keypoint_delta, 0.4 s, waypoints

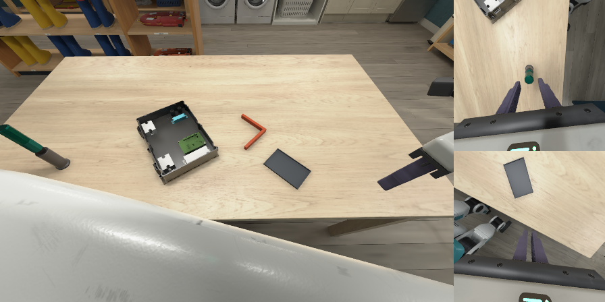R 364 357 148, -1 100 0, 93 1 36, 11. L -622 315 310, 1 100 0, 12 0 -99, 48. Base. Camera 575, 0 84 54, 100 0 0

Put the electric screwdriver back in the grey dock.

done
